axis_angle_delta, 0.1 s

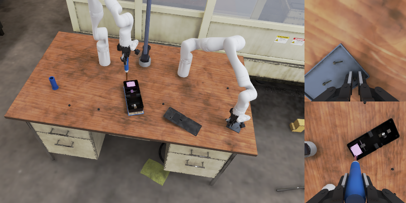R 300 -88 1042, 0 0 -100, 98 -18 0, 30. L 516 691 789, 0 0 -100, 43 -90 0, 11. Camera 1488 197 2151, -62 -4 -79, -14 99 5

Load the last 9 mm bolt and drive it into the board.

right position: 0.1 0.0 0.3; rotation: 0.50 -0.84 0.20 0.1; gripper: 2.0
left position: 0.0 0.0 0.0; gripper: 1.1
